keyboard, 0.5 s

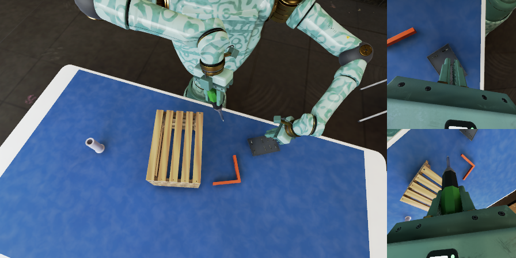R 79 530 340, 14 97 -22, 79 -24 -57, 34. L 362 779 317, -33 92 21, 54 0 84, 7. Base. Camera 910, 2 92 40, 100 -2 0

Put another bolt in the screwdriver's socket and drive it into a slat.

R> a50 r17 w30 k1 e1 j11 x10 L> d8 f30 w3 k6 e17 l7
